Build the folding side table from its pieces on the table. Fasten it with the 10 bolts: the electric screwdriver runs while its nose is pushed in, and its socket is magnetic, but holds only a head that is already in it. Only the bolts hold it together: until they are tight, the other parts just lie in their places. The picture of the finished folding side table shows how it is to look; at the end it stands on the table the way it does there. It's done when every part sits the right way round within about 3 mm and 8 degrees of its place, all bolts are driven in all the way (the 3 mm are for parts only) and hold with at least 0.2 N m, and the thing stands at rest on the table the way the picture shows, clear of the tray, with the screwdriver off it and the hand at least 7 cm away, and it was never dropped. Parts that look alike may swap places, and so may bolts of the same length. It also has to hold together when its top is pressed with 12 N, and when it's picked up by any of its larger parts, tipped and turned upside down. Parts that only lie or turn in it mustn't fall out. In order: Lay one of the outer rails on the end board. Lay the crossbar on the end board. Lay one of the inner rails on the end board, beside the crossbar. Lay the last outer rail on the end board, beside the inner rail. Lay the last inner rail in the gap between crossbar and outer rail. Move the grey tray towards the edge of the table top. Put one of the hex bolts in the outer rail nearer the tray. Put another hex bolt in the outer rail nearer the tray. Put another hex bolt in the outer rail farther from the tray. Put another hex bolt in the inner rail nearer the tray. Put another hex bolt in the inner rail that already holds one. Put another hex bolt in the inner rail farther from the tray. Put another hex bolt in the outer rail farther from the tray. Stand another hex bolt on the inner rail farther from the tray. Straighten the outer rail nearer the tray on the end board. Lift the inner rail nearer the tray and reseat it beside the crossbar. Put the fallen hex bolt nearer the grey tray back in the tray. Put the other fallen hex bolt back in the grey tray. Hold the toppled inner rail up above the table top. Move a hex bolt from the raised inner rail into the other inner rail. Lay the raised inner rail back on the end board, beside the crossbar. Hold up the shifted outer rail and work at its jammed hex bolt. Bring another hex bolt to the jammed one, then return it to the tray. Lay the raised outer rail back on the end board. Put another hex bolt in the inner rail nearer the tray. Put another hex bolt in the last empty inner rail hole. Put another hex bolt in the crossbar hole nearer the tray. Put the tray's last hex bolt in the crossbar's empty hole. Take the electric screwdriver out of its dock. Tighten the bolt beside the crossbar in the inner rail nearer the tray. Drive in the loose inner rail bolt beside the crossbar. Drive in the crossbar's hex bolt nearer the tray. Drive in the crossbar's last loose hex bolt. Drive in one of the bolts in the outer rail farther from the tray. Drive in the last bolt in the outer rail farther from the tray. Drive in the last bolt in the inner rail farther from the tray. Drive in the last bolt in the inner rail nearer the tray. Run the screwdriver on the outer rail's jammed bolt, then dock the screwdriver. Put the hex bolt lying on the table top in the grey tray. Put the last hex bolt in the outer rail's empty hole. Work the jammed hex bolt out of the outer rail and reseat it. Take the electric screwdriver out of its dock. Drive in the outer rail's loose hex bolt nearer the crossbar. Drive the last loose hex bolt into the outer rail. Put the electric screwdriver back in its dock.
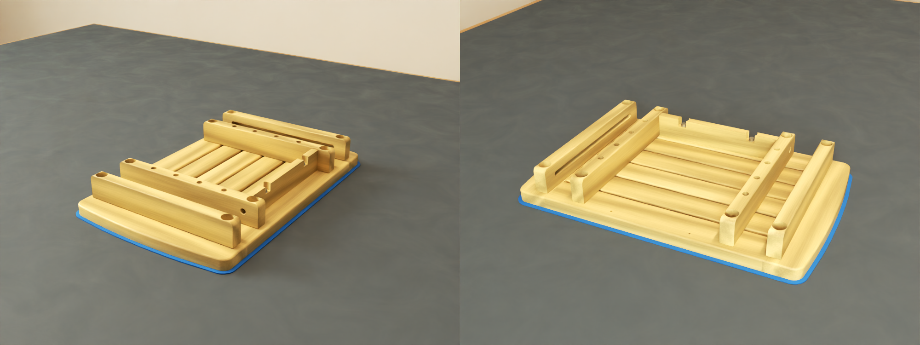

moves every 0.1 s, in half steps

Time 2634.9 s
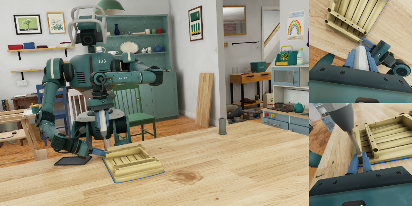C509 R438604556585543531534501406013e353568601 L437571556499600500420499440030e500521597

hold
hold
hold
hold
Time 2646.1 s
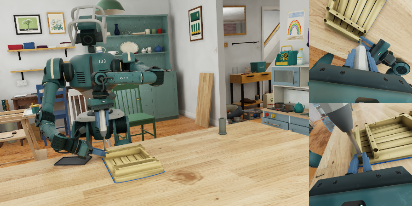C509 R438604556585543531534501406013e353568601 L436571557497600499420497440030e501522598

hold
hold
hold
L507510500
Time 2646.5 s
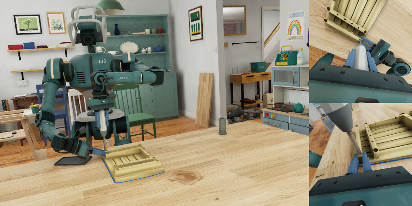C509 R438604556585543531534501406013e353568601 L436571557498600499420498440029e501522598

L504508501
L504504501
L506502499
L506502499
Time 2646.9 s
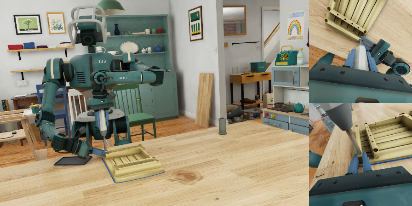C509 R438604556585543531534501406013e353568601 L436570557498600500420498440030e500522598

L504496501
L504492501
L504490498
L501486498
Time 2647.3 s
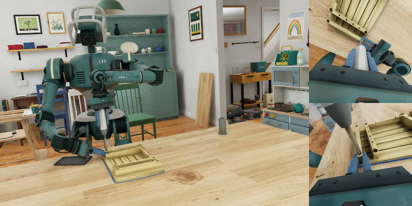C509 R438603555585543531534501406013e353568601 L437569557500600501420500439030e500521597

L500484500
L500488500
L501492498
hold
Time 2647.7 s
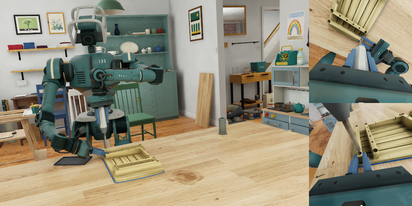C509 R438603555585543531534501406013e353568601 L437567557499600501420500440030e500520597

L500498500
hold
hold
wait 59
L500498500500496500500
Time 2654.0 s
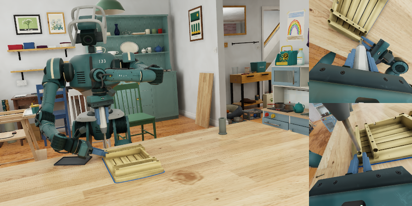C509 R438604555585543531534501406013e353568601 L437567557499600500420500439030e500520597

L501498498500488500500
L501498498500480503500
L500498497500474503500
L500498497500468503500
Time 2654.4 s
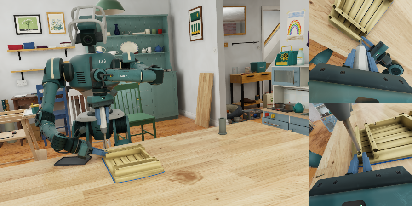C509 R438604555585543531534501406013e353568601 L437567556498600501429499429030e500521597

L500498497500466503500
L501498498502466504500
L502498497503466502500
L502498497503464502500
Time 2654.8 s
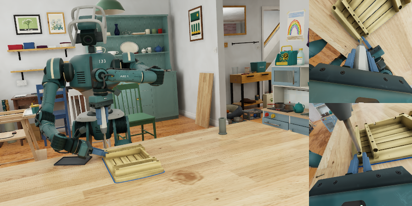C509 R438604555585543531534501406013e353568601 L437567556496600501450499414030e501522598

L501498498503464502500
L501500498500468503500
L501500498502470501500e504496501
L500498497502478501500
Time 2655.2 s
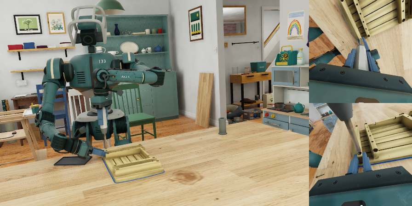C509 R438604555585543531534501406013e353568601 L437567555494600501473499404030e501522598

L500496497502486501500
L500498500502492501500
hold
L500498500
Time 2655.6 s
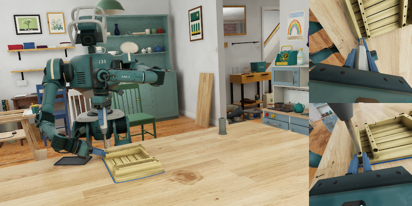C509 R438604555585543531534501406013e352568601 L438567555493600502480500402030e501522598

hold
hold
hold
hold
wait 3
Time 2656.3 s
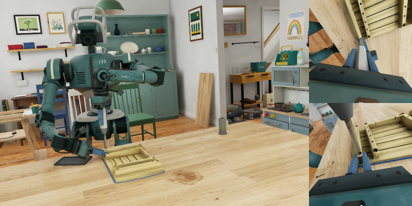C509 R438604555585543531534501406013e352568601 L437567555493600502480500402030e501522598

hold
hold
hold
hold
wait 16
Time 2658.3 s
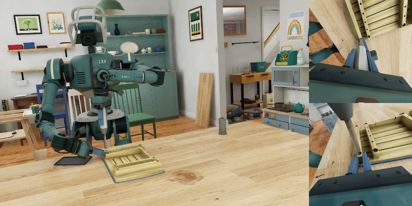C509 R438604555585543531534501406013e352568601 L437567555493600502480500402030e501522598

hold
hold
hold
hold
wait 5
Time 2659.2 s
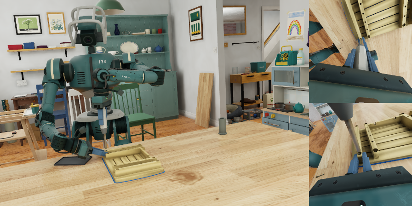C509 R438604555585543531534501406013e352568601 L437567555493600502479500402030e501522598

hold
hold
hold
hold
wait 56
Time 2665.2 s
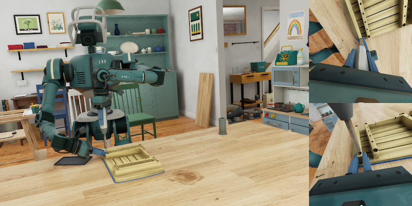C509 R438604555585543531534501406013e352568601 L437567555493600502479500402030e501522598

hold
hold
hold
hold
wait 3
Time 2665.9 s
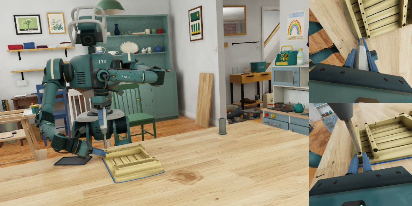C509 R438604555585543531534501406013e352568601 L437567555493600502479500402030e501522598

hold
hold
hold
hold
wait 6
